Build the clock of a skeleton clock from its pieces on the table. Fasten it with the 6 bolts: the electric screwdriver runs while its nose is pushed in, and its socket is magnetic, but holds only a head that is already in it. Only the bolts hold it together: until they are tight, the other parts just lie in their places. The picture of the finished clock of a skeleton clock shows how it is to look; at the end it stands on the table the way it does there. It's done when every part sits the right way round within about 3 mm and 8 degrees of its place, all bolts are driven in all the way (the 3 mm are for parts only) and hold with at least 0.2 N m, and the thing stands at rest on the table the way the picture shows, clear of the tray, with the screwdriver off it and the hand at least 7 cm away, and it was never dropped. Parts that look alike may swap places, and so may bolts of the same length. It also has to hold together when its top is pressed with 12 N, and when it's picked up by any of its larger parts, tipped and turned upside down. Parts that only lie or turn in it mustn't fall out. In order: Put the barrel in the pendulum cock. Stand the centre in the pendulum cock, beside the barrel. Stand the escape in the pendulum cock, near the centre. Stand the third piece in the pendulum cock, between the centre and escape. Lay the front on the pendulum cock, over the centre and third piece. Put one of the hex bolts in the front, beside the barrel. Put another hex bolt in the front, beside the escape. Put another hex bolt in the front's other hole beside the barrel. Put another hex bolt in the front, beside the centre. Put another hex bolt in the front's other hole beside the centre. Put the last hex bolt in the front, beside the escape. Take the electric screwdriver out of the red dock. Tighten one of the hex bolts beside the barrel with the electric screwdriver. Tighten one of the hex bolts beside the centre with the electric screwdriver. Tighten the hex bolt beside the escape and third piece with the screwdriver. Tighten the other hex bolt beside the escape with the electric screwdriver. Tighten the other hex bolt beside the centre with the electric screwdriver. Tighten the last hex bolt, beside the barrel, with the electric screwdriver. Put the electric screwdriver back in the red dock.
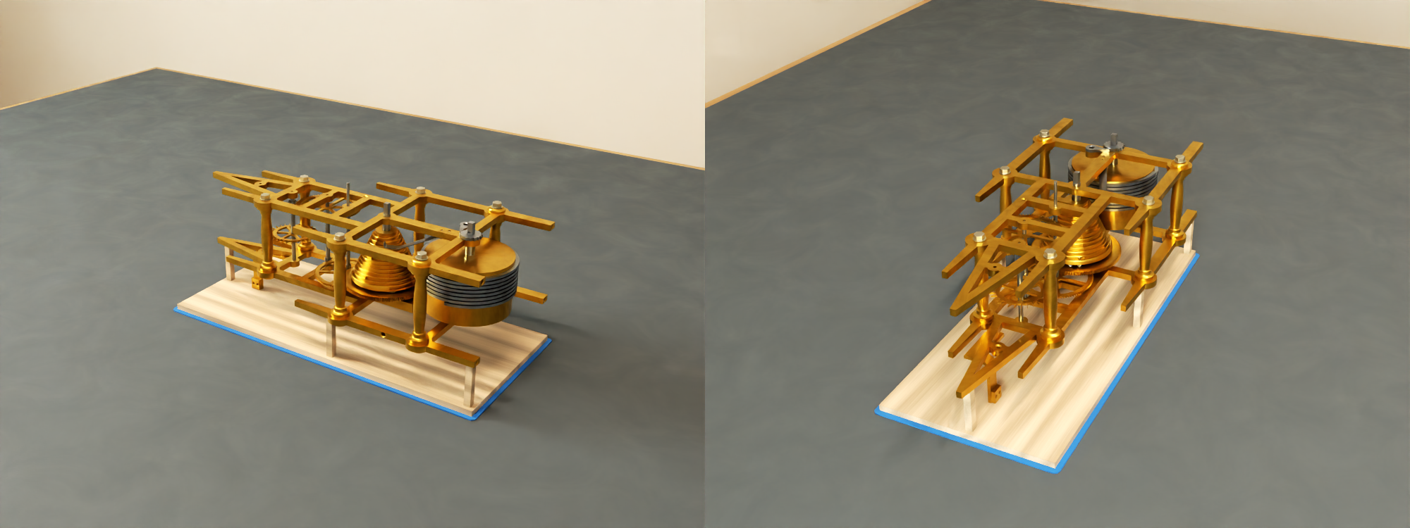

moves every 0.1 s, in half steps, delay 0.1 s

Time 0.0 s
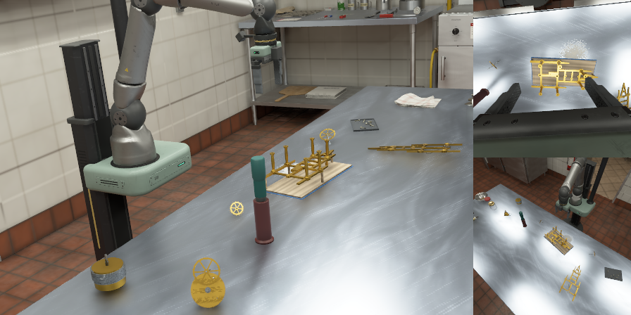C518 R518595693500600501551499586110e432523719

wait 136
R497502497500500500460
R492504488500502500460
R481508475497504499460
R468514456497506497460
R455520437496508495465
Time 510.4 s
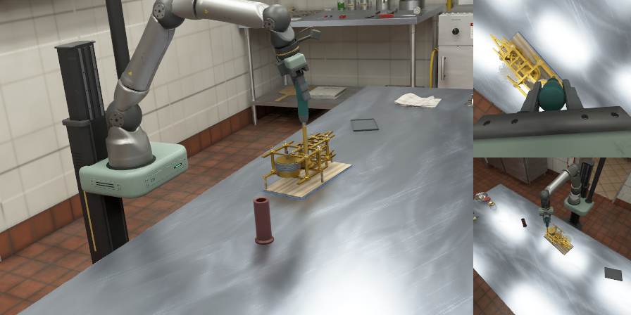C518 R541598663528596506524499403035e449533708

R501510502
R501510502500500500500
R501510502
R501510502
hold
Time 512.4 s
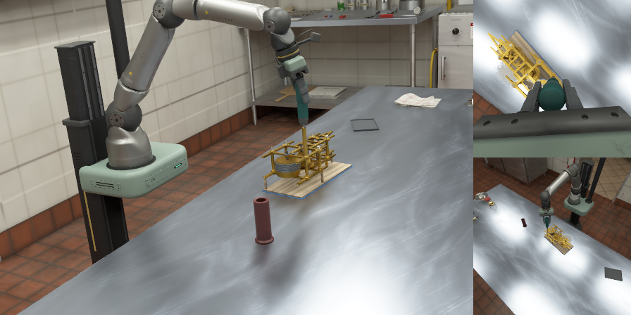C518 R541600663528596506524499403035e449533708

R501512502
hold
hold
hold
R501512502
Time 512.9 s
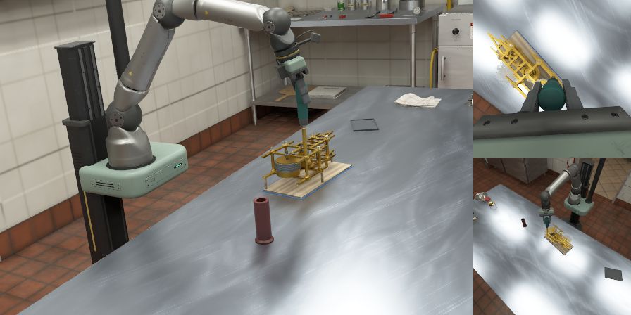C518 R541600663528596506524499403035e449533708

R501514502
hold
hold
hold
hold
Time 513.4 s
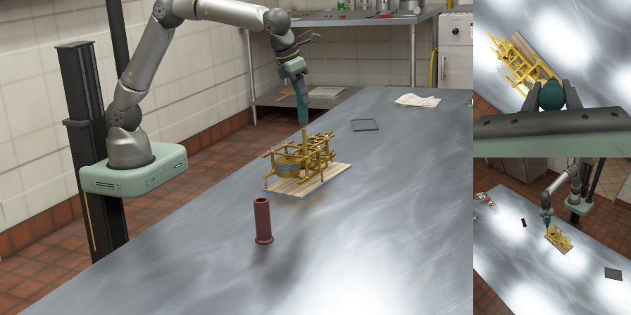C518 R541600663528596506524498403035e449533708

R502514499
hold
hold
hold
R501512502
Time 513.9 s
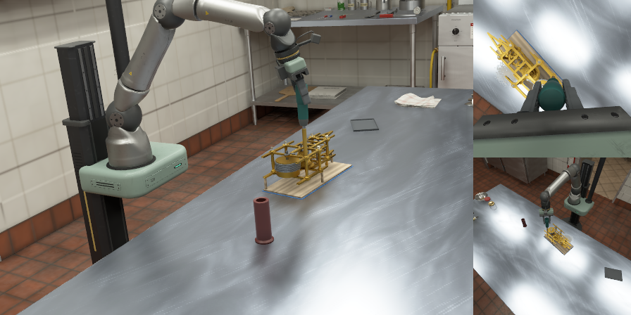C518 R541600663528596506525499403035e450534708

hold
hold
hold
hold
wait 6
R501506502
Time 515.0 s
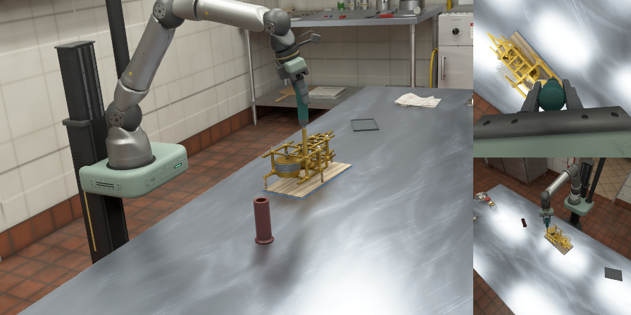C518 R541600663528596506524499403035e449533708

R501496502
R500482500
R503470501
R515462520
R534474543
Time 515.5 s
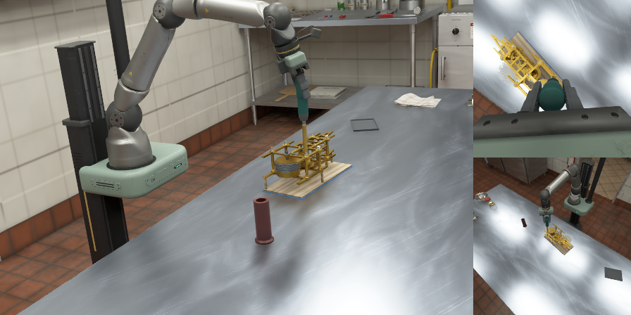C518 R543594666528596506524499403035e450534708

R547490558
R547500556
R533510540
R515518520
R502512506
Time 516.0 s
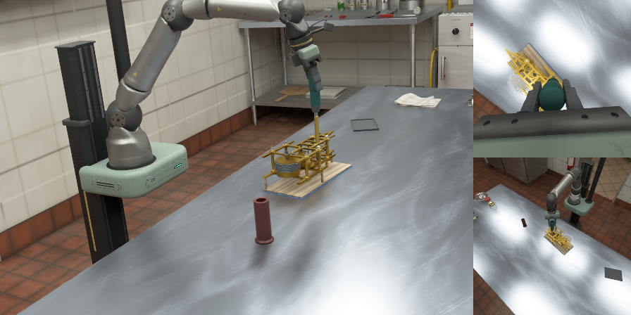C518 R552596676528596506524499403035e455536712

R500504500
hold
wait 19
R499500503
hold
R500500500
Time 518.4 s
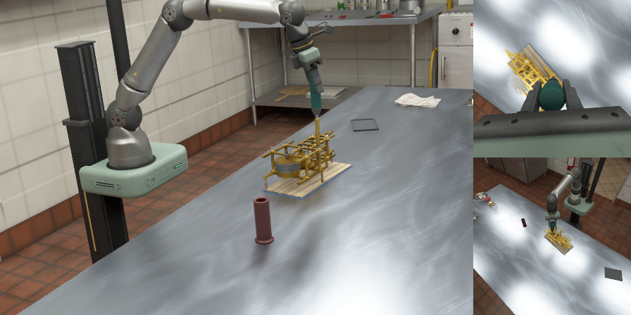C518 R552597677528596506524499403035e455536712

R500502500
hold
hold
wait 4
R500498500
R500502500
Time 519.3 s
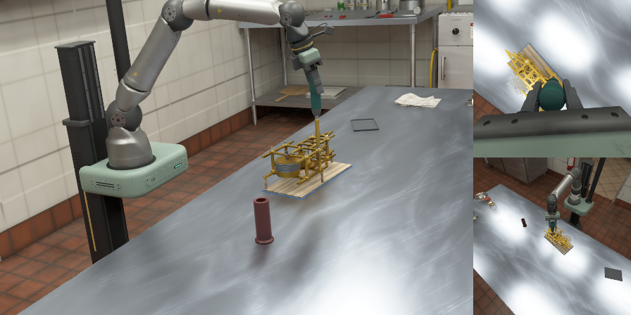C518 R552597677528596506524499403035e455536712

R500506500
R500508500
R500508500
R500508500
R497506499
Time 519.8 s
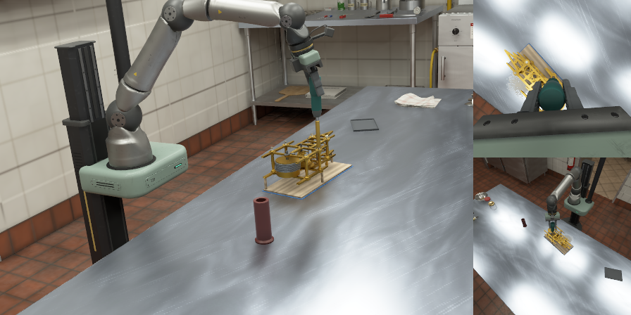C518 R552599677529596507524499403035e455536712

R499510498
hold
R500510500
hold
R499510498
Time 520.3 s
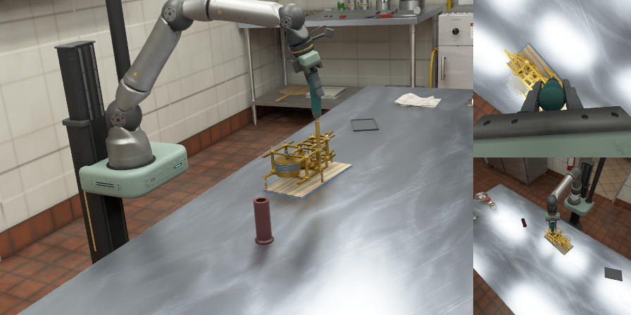C518 R552599677529596506524499403035e455536712

R499512498
hold
R500512500
hold
R500512500
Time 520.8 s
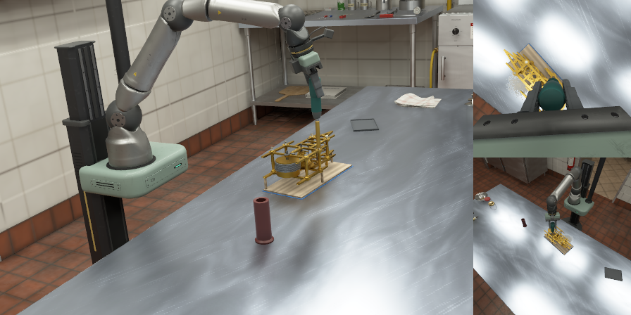C518 R552600677529596506524499403035e455536712

R499512498
hold
hold
R500512500
hold
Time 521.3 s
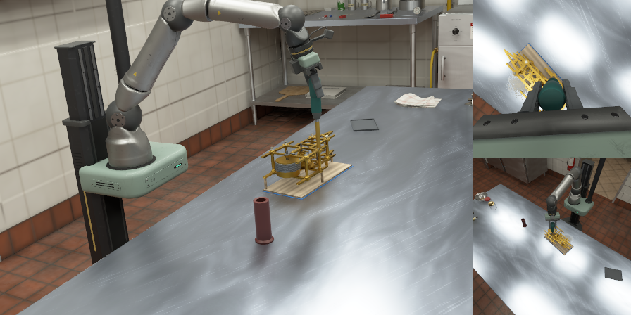C518 R552600677529596506524499403035e455536712

R500512500
R499514498
hold
hold
R500512500
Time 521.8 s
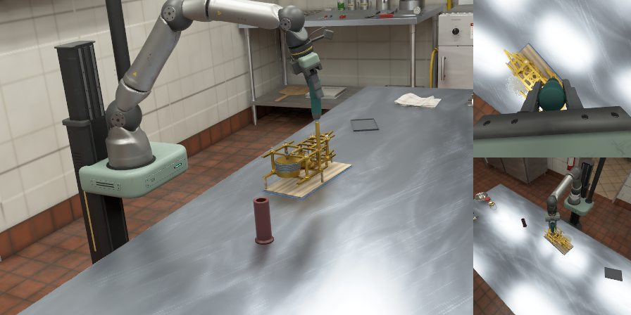C518 R552600677529595507524499403035e455536712

hold
hold
hold
R499512498
hold
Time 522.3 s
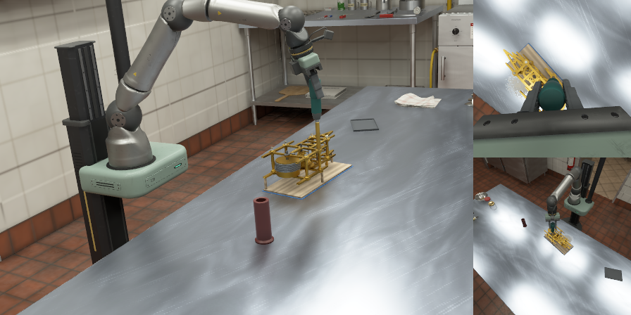C518 R552601677529595506524499403035e455536712

R500514500
hold
hold
hold
hold
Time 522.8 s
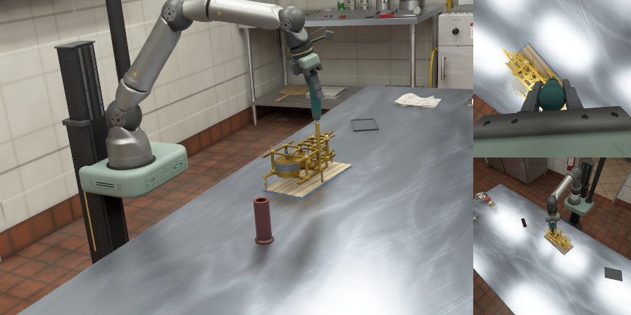C518 R552601677529596506524499403035e455536712

R499512498
hold
R499514498
hold
R500512500
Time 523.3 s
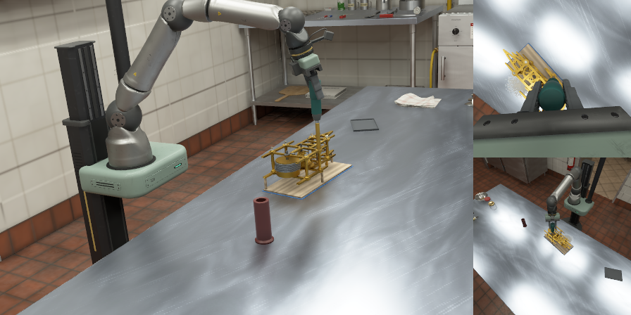C518 R552601677529595507525499403035e455536712

hold
R500514500
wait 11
R499508498
R499498498
R500484500
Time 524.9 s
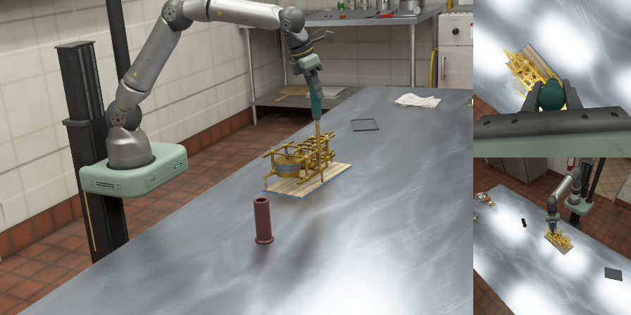C518 R552600677529596507524499403035e455536712

R501474502
R506462519
R517464543
R528478571
R534488588
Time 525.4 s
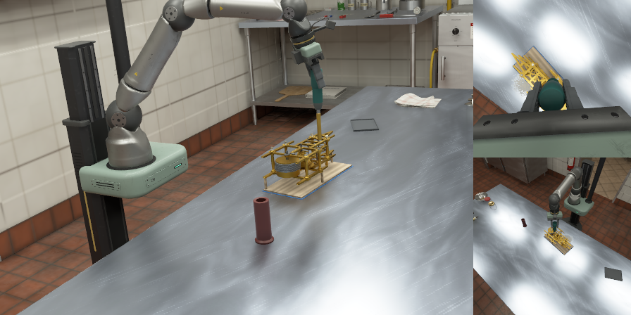C518 R557593688528596506524499403035e456537715

R532496586
R527502573
R517510545
R507518521
R499514504
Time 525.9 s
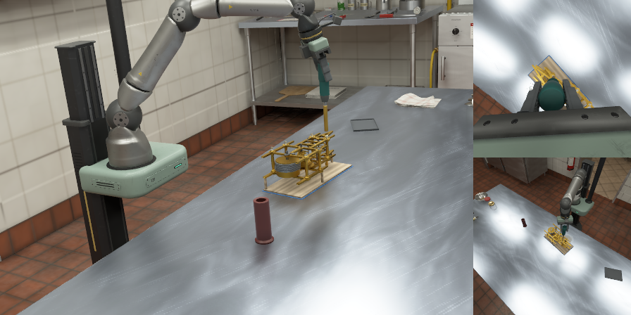C518 R562595701528596506524499403035e458538721

hold
hold
hold
R500498500500502500500
hold
hold
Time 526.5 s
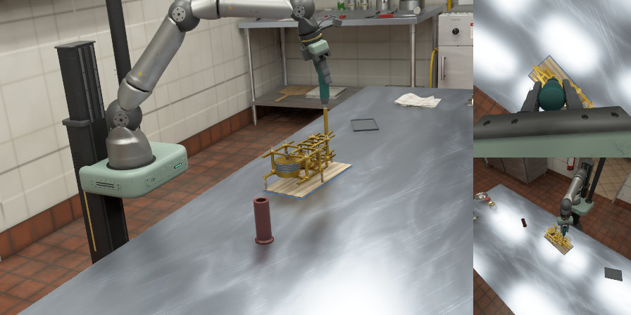C518 R562596701528596506523499403035e458538721

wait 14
R500500500
R499504498
R499506498
R501504497
R500500500500498500500
R500498500
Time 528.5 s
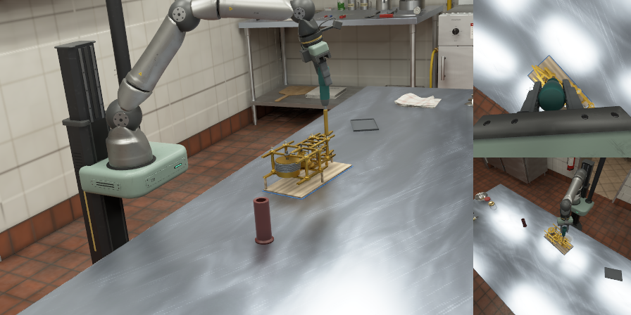C518 R562597701528596506524499403035e459538721

hold
hold
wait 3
R500500500
R500506500
R500510500
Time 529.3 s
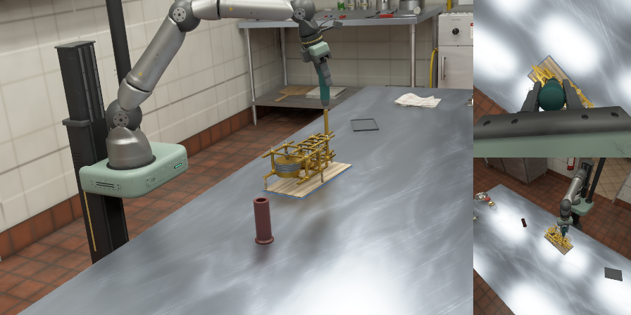C518 R562598701528596506524499403035e459538721

R498508501
R500510500
R500508500
R500512500
hold
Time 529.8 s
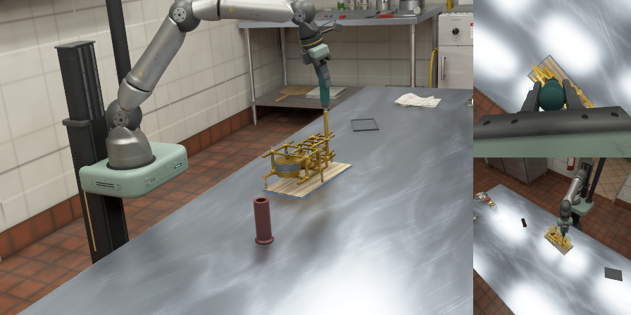C518 R562599701528596507524500403035e459538721

R500510500
R502512499
hold
R501510497
R499512498
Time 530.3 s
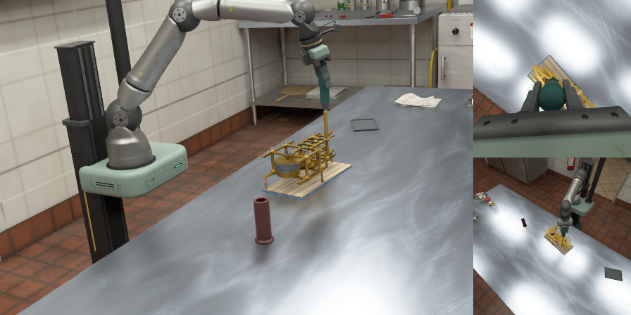C518 R562599701528596507524500403035e459538721

hold
R502512499
hold
hold
R501512497
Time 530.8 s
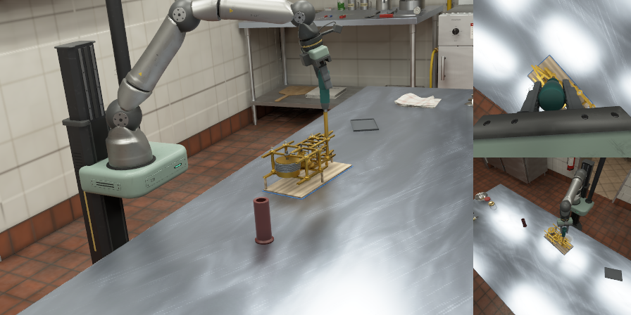C518 R562600701528596507524500403035e459538721

hold
R502512499
hold
R502512499
hold
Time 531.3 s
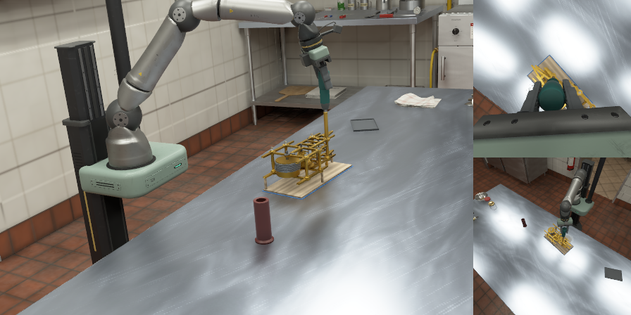C518 R562600701528596507524500403035e459538721

R501512497
hold
hold
R502512499
hold
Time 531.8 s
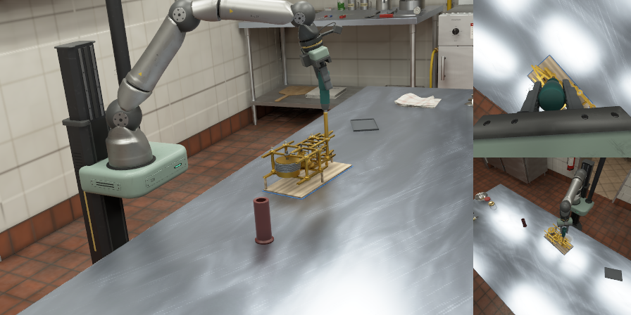C518 R562600701528596507524500403035e459538721

R502512499
hold
R501512497
hold
R501512497
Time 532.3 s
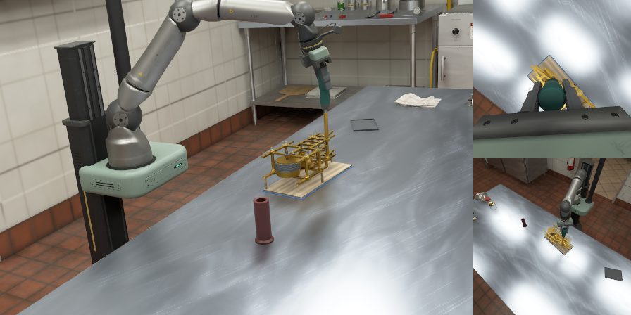C518 R562601701528596507524500403035e459538721

R502512499
hold
hold
R501512497
hold
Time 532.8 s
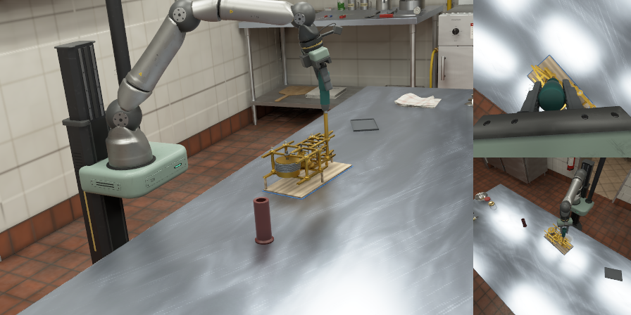C518 R562601701528596507524500403035e459538721

hold
hold
hold
R500512500
hold
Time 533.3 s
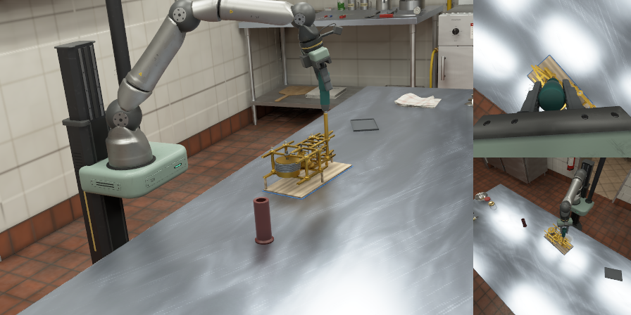C518 R562601701528596507525500403035e459538721

R501512497
hold
hold
hold
hold
